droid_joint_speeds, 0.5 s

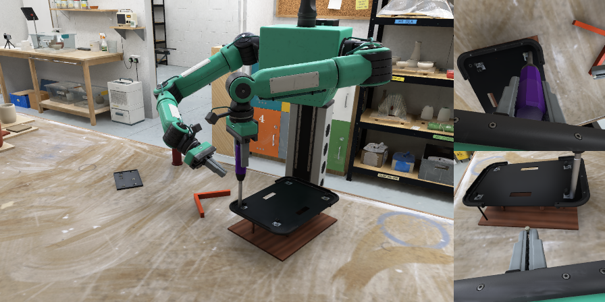R joints 55 39 -72 87 -57 47 -73, 609 -54 127, 0 89 -45, 100 0 0, 2. L joints 95 15 -101 68 -81 85 14, 701 67 234, -4 3 -100, -61 -79 0, 29. Torso joints 656. Base. Camera 1539 510 650, -80 -47 -38, -51 86 1

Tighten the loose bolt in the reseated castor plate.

[0.00, 0.00, 0.00, 0.00, 0.00, 0.00, 0.00, 0.97, 0.00, 0.00, 0.00, 0.00, 0.00, 0.00, 0.00, 1.00, 0.000, 0.000, 0.000, 0.000]
